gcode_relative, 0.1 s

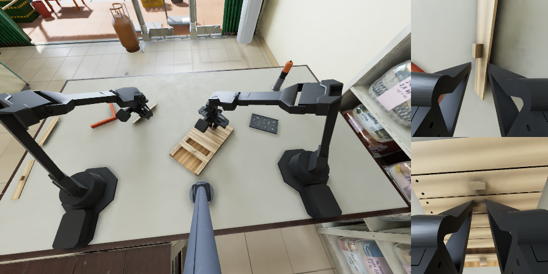R 314 -84 31, -1 1 -100, -67 -74 0, 17. L 446 299 26, 25 28 -93, -62 -69 -37, 24. Head -6 60. Camera -94 -7 652, 50 -5 -87, -10 -100 0

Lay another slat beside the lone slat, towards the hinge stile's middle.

T1 G91 G1 X0.0 Y0.0 Z0.0 A0.0 B0.0 C0.0 S12.5
T2 G91 G1 X-4.0 Y-4.6 Z1.0
